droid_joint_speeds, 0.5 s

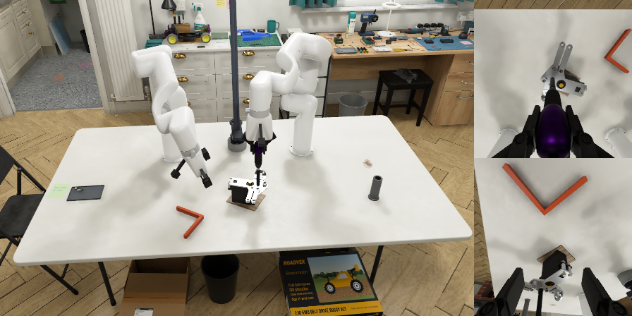R joints -46 6 62 120 14 59 78, 497 -160 955, -10 27 -96, -94 -35 0, 80. L joints 28 0 6 106 0 73 -146, 460 61 1059, 2 -1 -100, 0 -100 1, 35. Camera 1769 -90 1938, -82 4 -58, 6 100 -2

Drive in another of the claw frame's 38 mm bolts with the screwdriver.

[0.00, 0.00, 0.00, 0.00, 0.00, 0.00, 0.00, 0.10, 0.00, 0.01, 0.00, 0.04, 0.00, -0.04, 0.00, 1.00]
